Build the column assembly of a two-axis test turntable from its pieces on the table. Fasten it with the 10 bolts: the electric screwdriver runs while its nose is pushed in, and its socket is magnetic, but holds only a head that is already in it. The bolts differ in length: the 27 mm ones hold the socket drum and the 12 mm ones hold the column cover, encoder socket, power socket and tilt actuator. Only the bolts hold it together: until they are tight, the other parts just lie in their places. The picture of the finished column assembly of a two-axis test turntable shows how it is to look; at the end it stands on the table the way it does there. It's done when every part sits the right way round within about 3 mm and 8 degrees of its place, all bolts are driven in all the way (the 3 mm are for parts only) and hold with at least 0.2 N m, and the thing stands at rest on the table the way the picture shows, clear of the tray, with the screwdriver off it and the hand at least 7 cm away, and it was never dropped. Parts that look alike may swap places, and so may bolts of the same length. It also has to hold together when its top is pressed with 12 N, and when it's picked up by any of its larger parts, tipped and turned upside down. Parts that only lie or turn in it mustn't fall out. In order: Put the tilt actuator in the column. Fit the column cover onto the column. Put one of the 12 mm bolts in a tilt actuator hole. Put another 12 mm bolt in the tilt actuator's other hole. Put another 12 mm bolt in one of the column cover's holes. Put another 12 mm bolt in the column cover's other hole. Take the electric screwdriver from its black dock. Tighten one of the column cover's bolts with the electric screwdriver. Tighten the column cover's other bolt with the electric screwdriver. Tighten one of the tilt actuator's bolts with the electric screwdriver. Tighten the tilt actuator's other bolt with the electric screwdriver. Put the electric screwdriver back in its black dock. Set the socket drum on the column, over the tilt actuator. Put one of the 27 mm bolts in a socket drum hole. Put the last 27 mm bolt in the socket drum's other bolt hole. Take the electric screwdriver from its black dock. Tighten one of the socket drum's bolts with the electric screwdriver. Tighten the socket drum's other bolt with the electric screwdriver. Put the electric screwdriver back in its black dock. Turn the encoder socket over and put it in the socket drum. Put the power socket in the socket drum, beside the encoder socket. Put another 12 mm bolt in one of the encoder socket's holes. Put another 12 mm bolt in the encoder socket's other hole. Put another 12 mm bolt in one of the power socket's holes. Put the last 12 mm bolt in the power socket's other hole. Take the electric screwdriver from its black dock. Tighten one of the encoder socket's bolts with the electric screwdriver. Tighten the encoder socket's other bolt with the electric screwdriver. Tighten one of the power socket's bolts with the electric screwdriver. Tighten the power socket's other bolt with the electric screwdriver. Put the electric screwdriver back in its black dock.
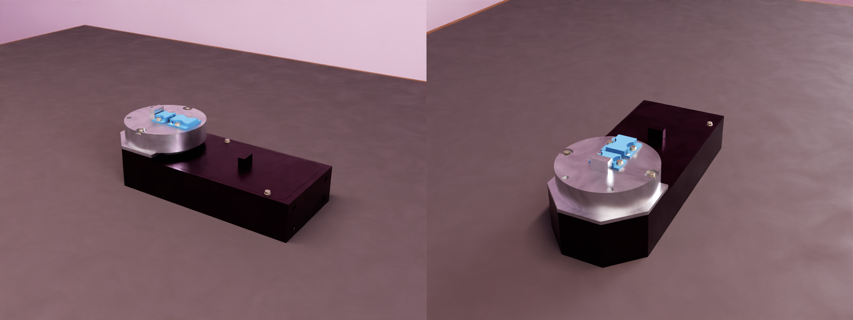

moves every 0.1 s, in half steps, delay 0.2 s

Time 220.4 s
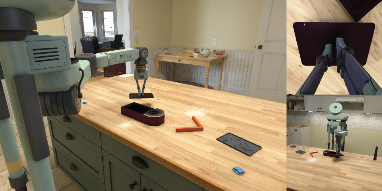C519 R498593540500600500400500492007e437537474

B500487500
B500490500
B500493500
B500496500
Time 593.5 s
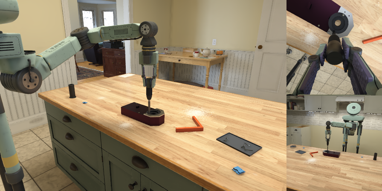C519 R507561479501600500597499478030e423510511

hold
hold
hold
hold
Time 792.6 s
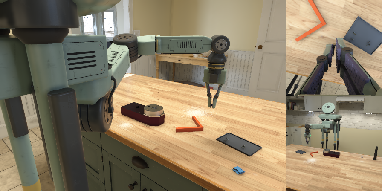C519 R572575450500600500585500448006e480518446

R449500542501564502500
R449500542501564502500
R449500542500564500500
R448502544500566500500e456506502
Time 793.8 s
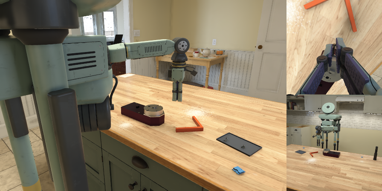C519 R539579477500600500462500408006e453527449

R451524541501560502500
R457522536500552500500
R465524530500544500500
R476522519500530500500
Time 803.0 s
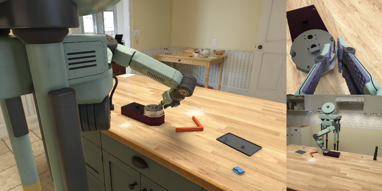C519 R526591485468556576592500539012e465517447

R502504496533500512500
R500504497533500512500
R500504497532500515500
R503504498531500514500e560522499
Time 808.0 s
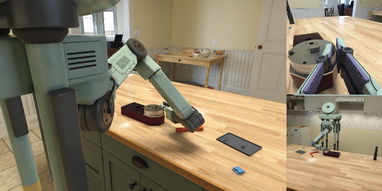C519 R527593484461510592592500539007e490522445

hold
hold
hold
hold
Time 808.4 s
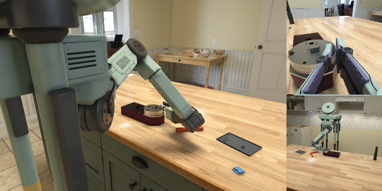C519 R527593484461510592592500539006e490522445

hold
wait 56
R498490501
R498476501
R498468501492500496500
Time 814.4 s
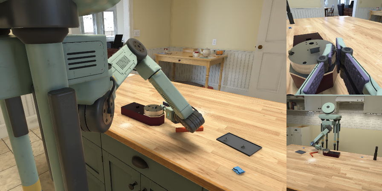C519 R526593484461510592592500539006e489522445

R500466503480498490500
R497470505465498484500
R493474508451496480500e411456497
R493478511443496476500e390472500
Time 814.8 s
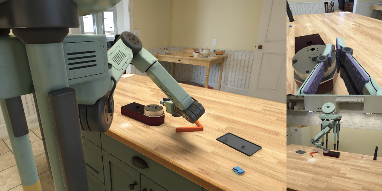C519 R526586485462524589592500540006e481513444

R493480513441498473500e381502504
R491482517441498473500e388522504
R489484521439498471500
R489486521439498471500
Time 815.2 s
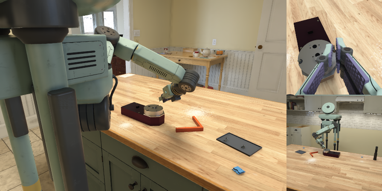C519 R525582487467560572591500541006e464510445

R489488521441498470500
R487494523439496471500
R487502523442496472500
R490508520450498476500e489538509
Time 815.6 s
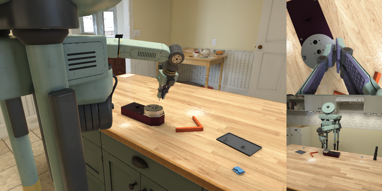C519 R522579492484593532590501543006e446518445

R491514517458498479500
R494516512470498485500
R498520507483500491500
R500518503492500496500
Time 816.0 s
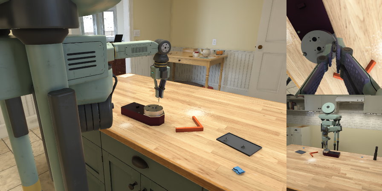C519 R520581495499600502589500545006e445526447

R500512500
R500508500
hold
hold
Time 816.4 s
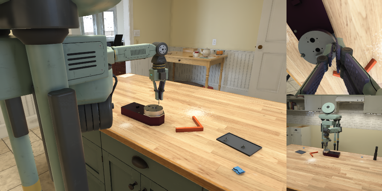C519 R520584496500600498590501545006e445528447

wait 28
R500502500499500498500
R497504500499500496500
R497506500499500496500
R500506500
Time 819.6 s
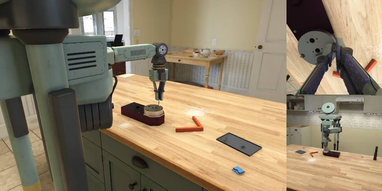C519 R520585496502600498590500545006e444529447

R500506500
R500506500
R500506500
R500506500
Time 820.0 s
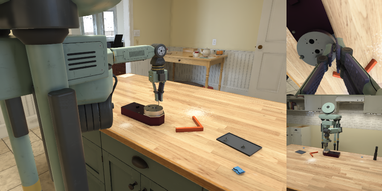C519 R520586496503600497590499545006e443530447

hold
hold
hold
hold
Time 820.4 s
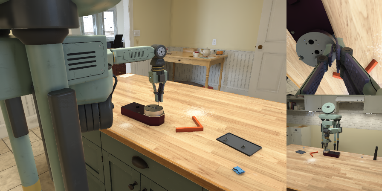C519 R520587496503600497590499545006e443530447

hold
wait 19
R500504500
R501508502
R501510502
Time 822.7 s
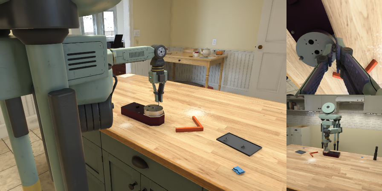C519 R520587496503600497590499545005e443530447

R501510502
R501510502
R498512501
R498512501
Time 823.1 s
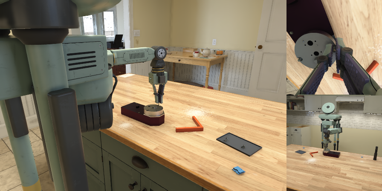C519 R520589496502600497590499545005e443531447

R498510501502500499514
R500506503500500500509
R500502500500500500500
R502500499
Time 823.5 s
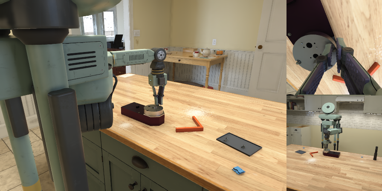C519 R520591496503600498589498545012e443532447

hold
R500496500
R500490500
R500480500
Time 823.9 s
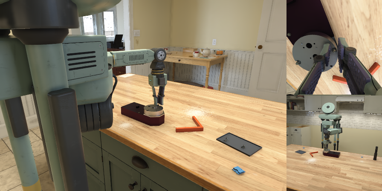C519 R520591496503600497589499545015e443532447

R498472501500502500540
R490460503500504500540
R477448506500506500540
R465432507500510500536
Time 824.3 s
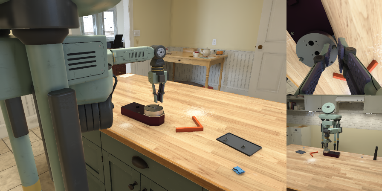C519 R520586496503600498590499544016e443531447

R457418511501514502500
R453414512501518502500
R446412512501518502500
R433416512498522501500
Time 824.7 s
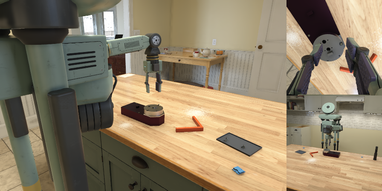C519 R512571498502600498593499536052e440524445

R427426514498524501500
R418448519501528502500
R406472520501532502500
R398490522501534502500
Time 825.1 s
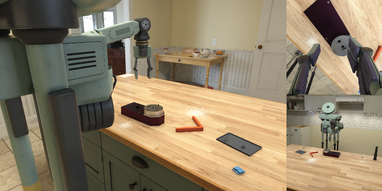C519 R496553501501600498598499517056e434516440

R398504522501534502500
R396512523501532502500
R399520524501532502500
R409522521501528502500
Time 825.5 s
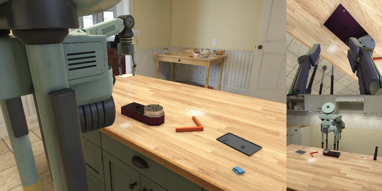C519 R477553505501600499600499496056e426516437

R428520516501524502500
R447516511501516502500
R469510506501510502500
R482506504501506502500
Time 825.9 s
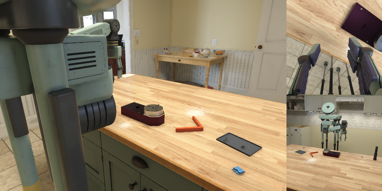C519 R458557509500600499597500476056e418520433

R491502502
R493502501500502500500
hold
hold
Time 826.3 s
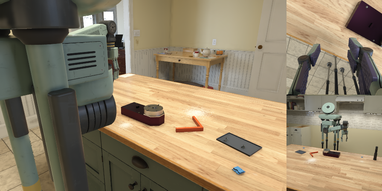C519 R455558510499600500596500472056e417521432

hold
hold
hold
hold
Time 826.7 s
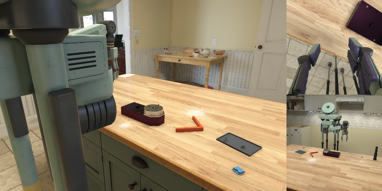C519 R455558510500600500596500472056e416521432

hold
B500501500
B500503500
B500507500
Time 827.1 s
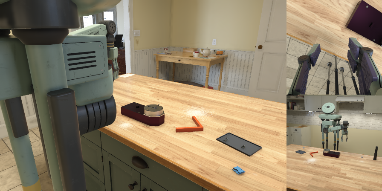C519 R455558510500600500596500472056e416521432

B500511500
B500516500
B500519500
B499522500
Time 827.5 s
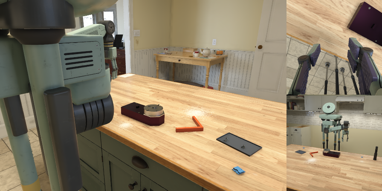C519 R452558513499600500596501472056e413521435

B499526500
B499530500
B500532500
B500534500
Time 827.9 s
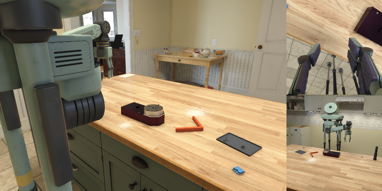C519 R444558520500600500596500472056e405521442

B500537500
B499540500
B499541500
B499543500
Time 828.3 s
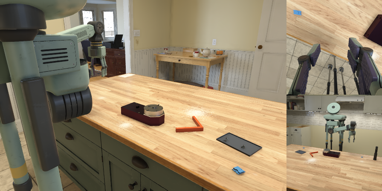C519 R433558530500600500596500472056e394521452

B500544500
B500545500
B499546500
B499546500
